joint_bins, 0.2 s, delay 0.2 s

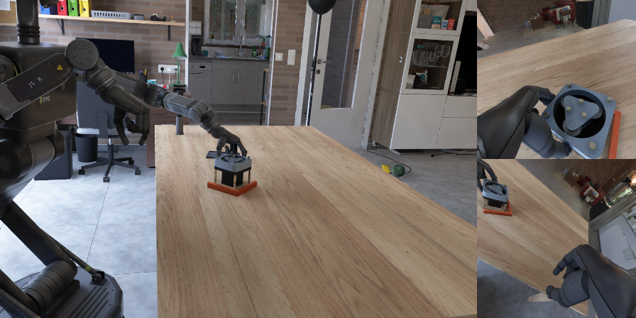R joints 65 60 -38 110 72 -85 20, 490 -284 274, 0 0 -100, 94 34 0, 11, tips 15 29 125, 15 66 125, 6 43 74, -10 40 66, -22 39 60. L joints 63 41 -67 82 40 -53 80, 644 217 78, 18 -39 -90, -90 -43 0, 70, tips 13 -3 124, 23 -89 125, 6 -87 125, -10 -41 65, -21 -39 58. Torso joints 271. Base. Camera 894 -1147 536, -15 94 -31, 98 18 5

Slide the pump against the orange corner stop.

128 128 128 128 128 128 128 30 128 128 128 128 128 128 128 128 128 128 128 128 128 128 128 128 125 129 130 121 121 138 177 128 128 128 128 128 128 128 128 128 128 128 128 128 128 128 128 128 128 128
